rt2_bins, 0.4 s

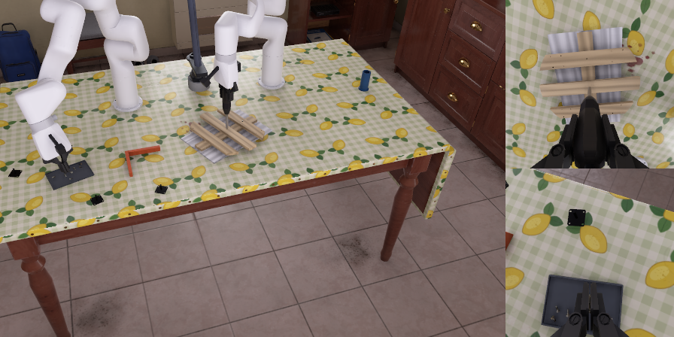R 507 -598 837, 33 22 -92, 38 -92 -8, 2. L 396 19 957, 0 1 -100, -94 -35 0, 31. Camera 1942 -414 1961, -72 25 -65, 31 95 3

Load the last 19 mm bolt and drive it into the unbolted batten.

0 122 171 134 153 158 89 255 128 128 127 128 128 128 255
